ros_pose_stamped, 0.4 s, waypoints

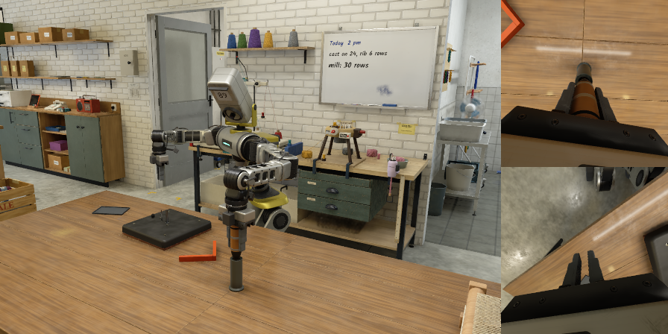R 372 -241 142, 0 0 -100, -18 98 0, 14. L 354 656 146, 0 0 -100, -38 93 0, 35. Base. Camera 813 1694 666, -43 -87 -24, -90 44 0
right_pose: {position: {x: 0.3716, y: -0.2405, z: 0.1420}, orientation: {x: -0.089, y: 0.996, z: -0.002, w: 0.001}}
right_gripper: {position: 0.0138}
left_pose: {position: {x: 0.3539, y: 0.6559, z: 0.1465}, orientation: {x: 0.192, y: -0.981, z: 0.002, w: 0.001}}
left_gripper: {position: 0.0352}
base: {forward: 0.0000, left: 0.0000, turn_left: 0.000}

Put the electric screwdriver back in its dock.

right_pose: {position: {x: 0.3715, y: -0.2408, z: 0.1420}, orientation: {x: -0.089, y: 0.996, z: -0.001, w: 0.001}}
left_pose: {position: {x: 0.3531, y: 0.6550, z: 0.1371}, orientation: {x: 0.192, y: -0.981, z: 0.002, w: 0.001}}
left_gripper: {position: 0.0542}
